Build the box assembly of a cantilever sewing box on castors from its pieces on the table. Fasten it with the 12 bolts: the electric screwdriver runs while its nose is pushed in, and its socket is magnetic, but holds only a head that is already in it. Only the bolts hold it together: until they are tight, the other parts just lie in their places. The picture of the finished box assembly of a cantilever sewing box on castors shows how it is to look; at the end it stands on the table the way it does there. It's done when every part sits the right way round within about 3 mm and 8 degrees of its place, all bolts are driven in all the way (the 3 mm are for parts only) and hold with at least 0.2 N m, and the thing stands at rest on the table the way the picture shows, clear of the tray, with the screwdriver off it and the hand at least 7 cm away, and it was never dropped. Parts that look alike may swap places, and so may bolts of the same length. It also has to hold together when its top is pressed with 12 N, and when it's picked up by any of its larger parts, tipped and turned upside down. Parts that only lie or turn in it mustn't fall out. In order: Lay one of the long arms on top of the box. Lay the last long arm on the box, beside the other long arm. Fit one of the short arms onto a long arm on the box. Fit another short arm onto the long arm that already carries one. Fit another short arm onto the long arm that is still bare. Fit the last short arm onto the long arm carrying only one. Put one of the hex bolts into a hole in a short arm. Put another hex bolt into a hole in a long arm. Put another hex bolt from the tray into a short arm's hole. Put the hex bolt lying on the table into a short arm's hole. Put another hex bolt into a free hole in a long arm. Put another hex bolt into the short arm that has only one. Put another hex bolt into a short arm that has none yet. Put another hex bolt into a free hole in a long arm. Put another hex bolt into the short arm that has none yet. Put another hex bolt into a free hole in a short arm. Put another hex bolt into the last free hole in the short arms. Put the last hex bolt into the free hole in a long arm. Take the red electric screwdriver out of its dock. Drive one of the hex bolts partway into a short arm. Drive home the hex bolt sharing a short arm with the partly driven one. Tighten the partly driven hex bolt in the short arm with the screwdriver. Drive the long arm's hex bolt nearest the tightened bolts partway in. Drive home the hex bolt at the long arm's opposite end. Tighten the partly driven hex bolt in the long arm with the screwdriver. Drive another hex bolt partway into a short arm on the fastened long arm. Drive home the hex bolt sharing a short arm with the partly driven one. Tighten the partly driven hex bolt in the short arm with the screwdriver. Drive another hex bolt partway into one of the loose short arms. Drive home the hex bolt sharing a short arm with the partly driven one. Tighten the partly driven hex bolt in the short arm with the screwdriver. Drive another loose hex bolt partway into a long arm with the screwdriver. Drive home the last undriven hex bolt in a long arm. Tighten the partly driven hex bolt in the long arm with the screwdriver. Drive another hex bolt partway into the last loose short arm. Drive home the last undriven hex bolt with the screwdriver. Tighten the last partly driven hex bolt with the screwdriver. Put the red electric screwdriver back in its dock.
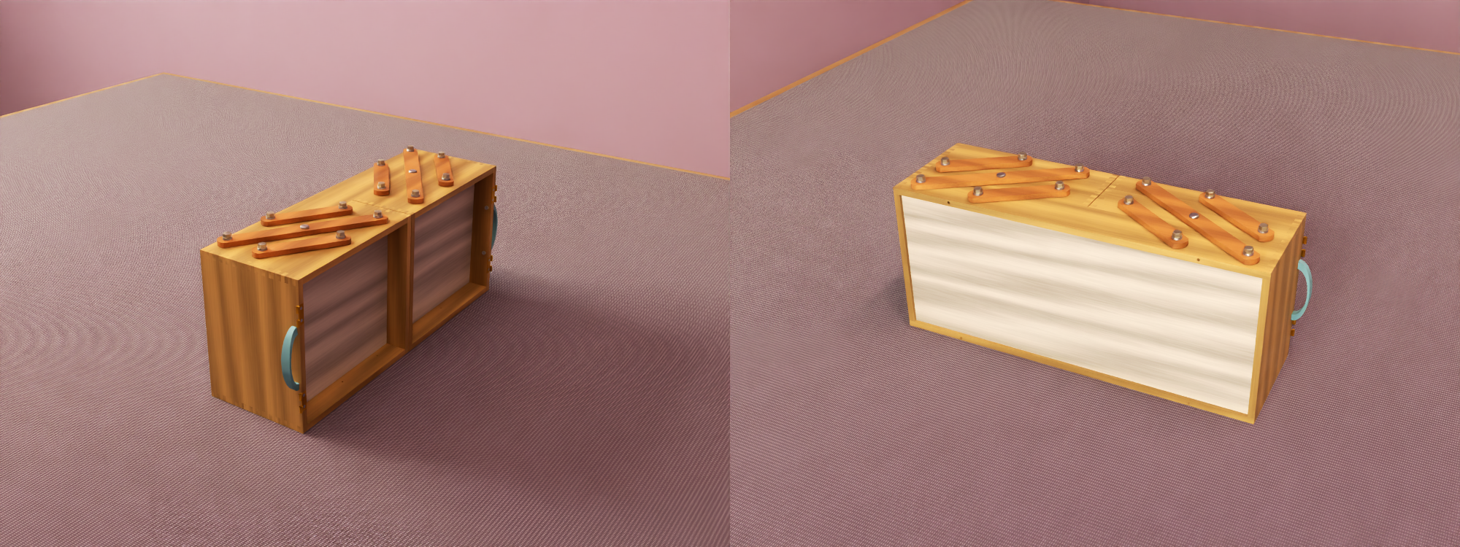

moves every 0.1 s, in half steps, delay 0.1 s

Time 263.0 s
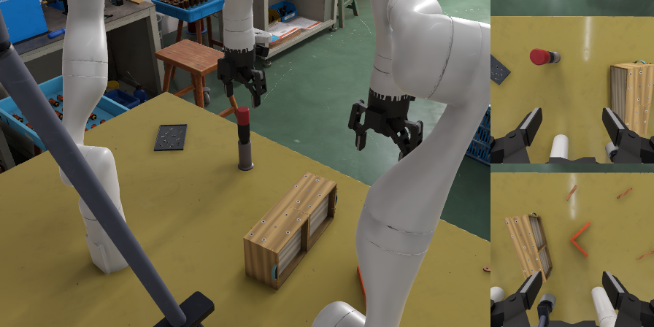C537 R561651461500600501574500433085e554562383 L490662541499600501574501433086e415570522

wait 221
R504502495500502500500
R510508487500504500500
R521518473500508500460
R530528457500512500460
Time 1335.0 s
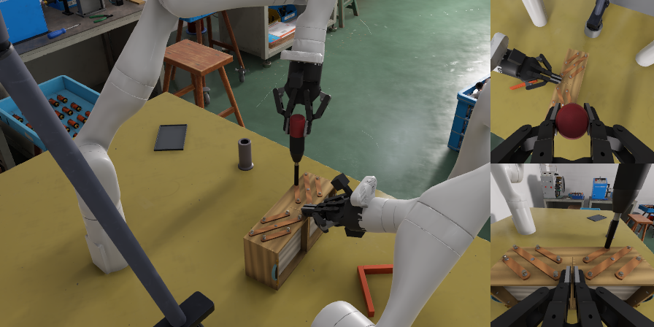C537 R528699475423536552556500583004e594595411 L523660501486587452405502530036e464580507

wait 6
L500498500
L500496500
R501508498 L500490500
R501510498 L500480500
R501508498 L500472497
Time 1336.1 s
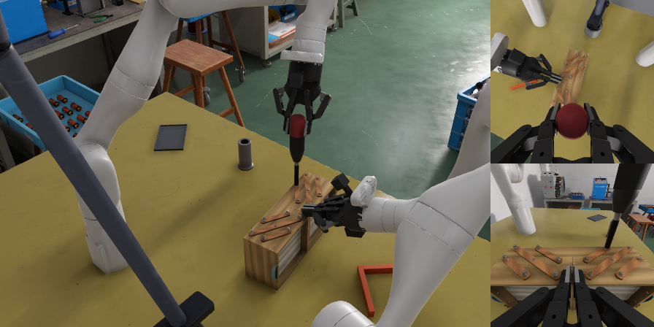C537 R528699475423536552556500583004e594595411 L523660501486587452405502530036e464580507

L501470496
L494474488
R501510498 L486476479
R500512497 L475482463
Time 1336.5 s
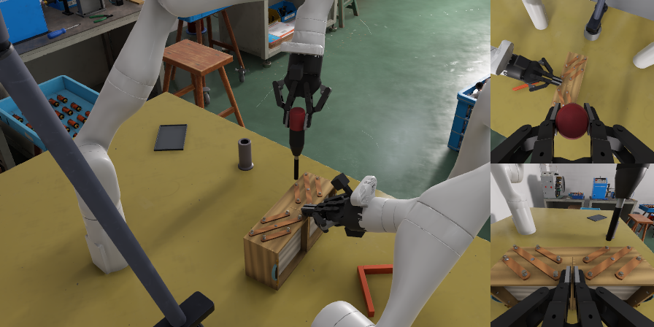C537 R528699475423536552556500583004e594595411 L523654500486587452405501530036e463579506

L465490453
R500510497 L460492444
R501508498 L457494437
R500510497 L457492434
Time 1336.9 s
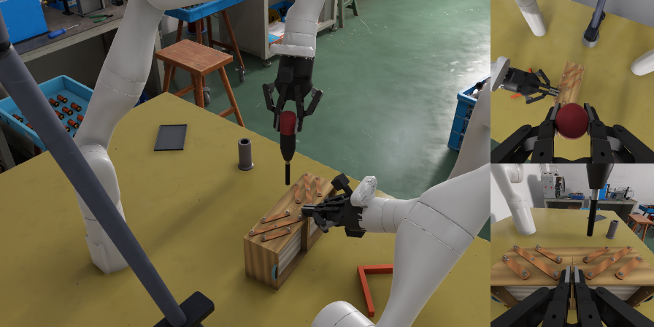C537 R528699475423536552556500583004e595595411 L516652490486587452405502530036e455572500

L457494437
L461494445
L467494455
R501508498 L472496464
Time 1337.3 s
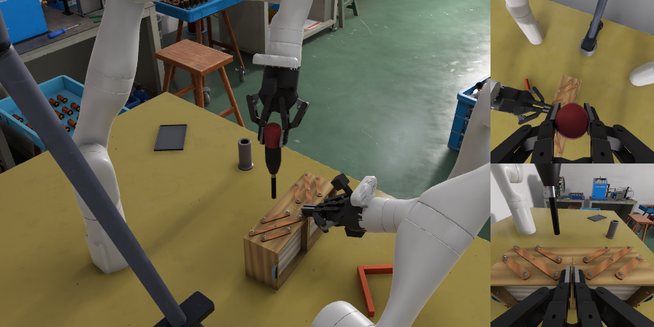C537 R528699475423536552556500583003e595595411 L507651477486587452405502530036e446566493

L481498473
L488498483
L494496491
L496496495
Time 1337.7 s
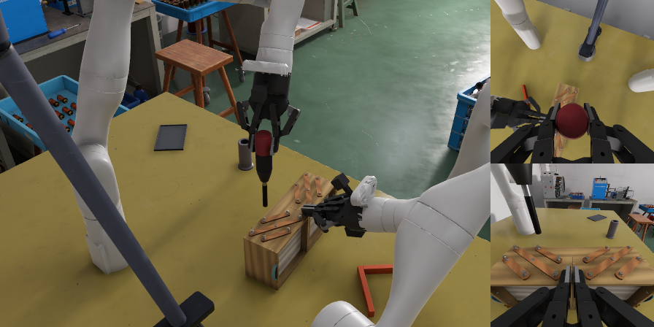C537 R528699475423536552556500583004e594595411 L503651471486587452405502530036e441564490

R500510497 L496498495
L498498496
L500498497
hold
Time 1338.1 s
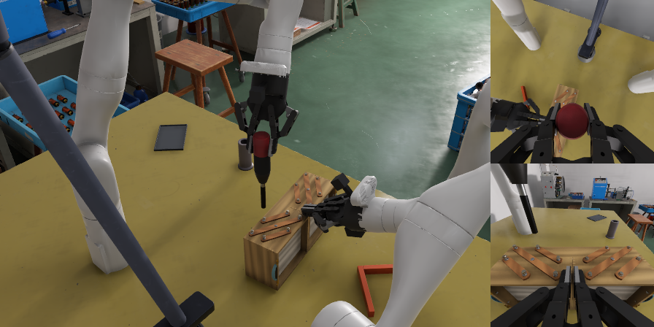C537 R528699475423536552556500583004e594595411 L502651470486587452405501530036e440564489

hold
L500500500
hold
hold
hold
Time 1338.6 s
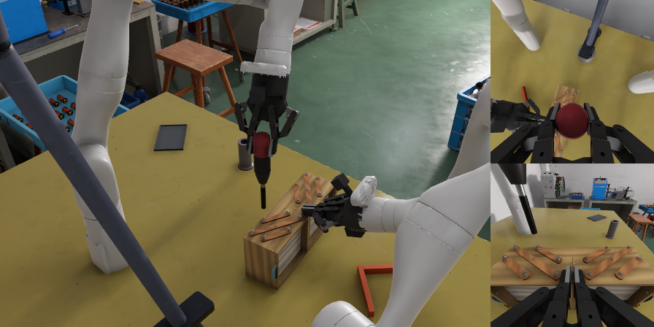C537 R528699475423536552556500583003e594595411 L502651470486587452405501530036e440564489

R500508497
R500510497
R500508497
R500510497
R500508497
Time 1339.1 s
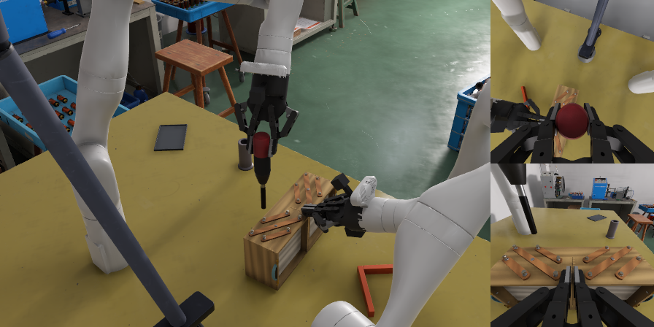C537 R528699475423536552556500583004e594595411 L502651470486587452405501530036e440564489

R500510497
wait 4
R500508497
R501506498
R501508498
hold
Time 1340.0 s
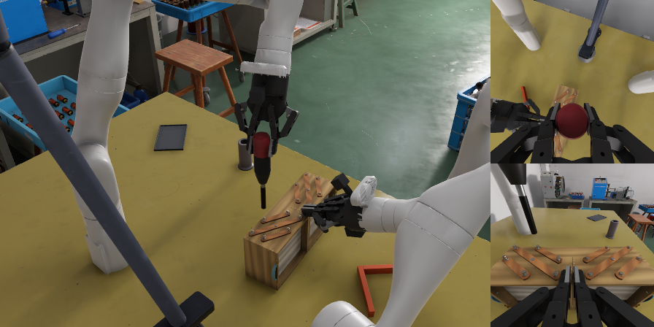C537 R528699475423536552556500583003e594595411 L502651470486587452405501530036e440564489

hold
R500510497
hold
hold
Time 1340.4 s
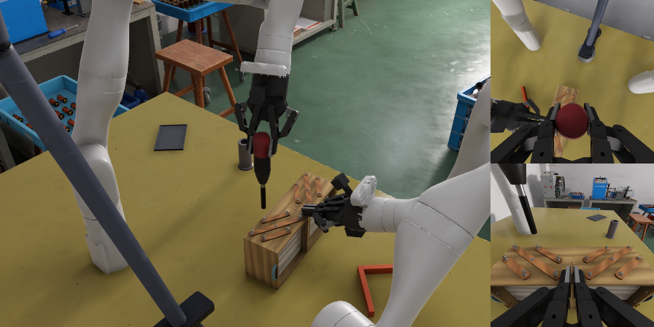C537 R528699475423536552556500583004e594595411 L502651470486587452405501530036e440564489

hold
hold
hold
hold
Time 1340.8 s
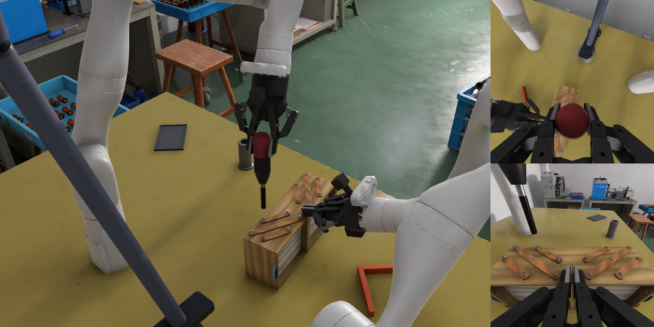C537 R528699475423536552556500583004e594595411 L502651470486587452405501530036e440564489

R500508497
hold
R498510499
hold
